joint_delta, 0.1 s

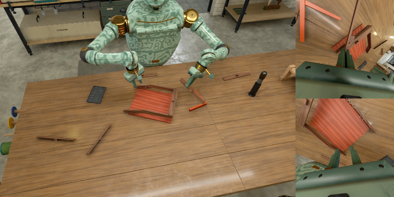R joints 92 47 -69 109 -125 120 -9, 483 -185 179, -6 19 -98, 49 -85 -19, 32. L joints 67 39 -46 109 110 -105 -69, 528 121 151, 16 -48 -86, 33 -80 51, 4. Torso joints 229. Base. Camera 1343 -291 1068, -63 12 -77, 19 98 0

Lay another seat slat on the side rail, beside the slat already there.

R452461575462506513686503 L469468512565453532537497 B500500500
